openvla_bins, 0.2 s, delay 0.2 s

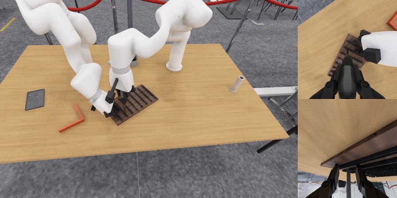R -187 71 865, 51 58 63, 7 -76 65, 39. L -125 -29 743, -7 64 76, -93 -32 19, 30. Camera 1514, 6 -64 -77

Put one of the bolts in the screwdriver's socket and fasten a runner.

128 127 127 129 127 129 104 128 129 128 128 128 128 0
